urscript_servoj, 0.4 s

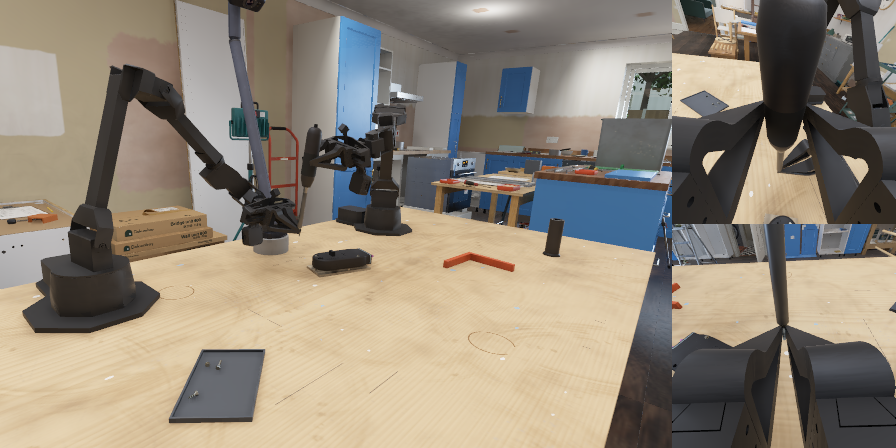R joints 96 16 119 -74 76 -47, 210 -101 117, 93 9 -36, 10 -100 0, 2. L joints 57 19 83 81 50 95, 245 -93 274, -30 -92 -26, -95 27 14, 32. Camera 836 -689 337, -64 74 -23, 75 66 4
servoj([1.6822, 0.2750, 2.0745, -1.2954, 1.3242, -0.8220]) # right
rq_move(248) # right
servoj([0.9915, 0.3399, 1.4475, 1.4143, 0.8675, 1.6513]) # left
rq_move(131) # left

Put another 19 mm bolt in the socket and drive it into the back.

servoj([1.6652, 0.1540, 2.2630, -1.5122, 1.1370, -0.7596]) # right
rq_move(255) # right
servoj([0.9490, 0.4779, 1.2423, 1.3715, 1.1489, 1.6259]) # left
rq_move(171) # left
